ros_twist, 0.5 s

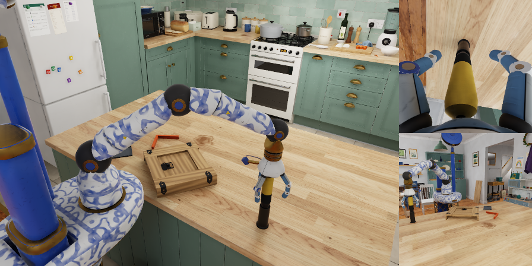R 429 -456 161, 0 0 -100, 98 -20 0, 100, tips 0 -58 147, 50 29 147, -50 29 147. Base. Camera -384 -743 868, 71 51 -49, 59 -81 0

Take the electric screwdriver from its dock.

twist: {linear: {x: 0.000, y: 0.000, z: -0.020}, angular: {x: 0.00, y: 0.00, z: 0.00}}
gripper: {position: 0.100}
thumb: {thumb_x: 0.000, thumb_y: 0.000, thumb_z: 0.000}
index: {index_x: 0.000, index_y: 0.000, index_z: 0.000}
middle: {middle_x: 0.000, middle_y: 0.000, middle_z: 0.000}
cmd_vel: {linear: {x: 0.000, y: 0.000}, angular: {z: 0.000}}
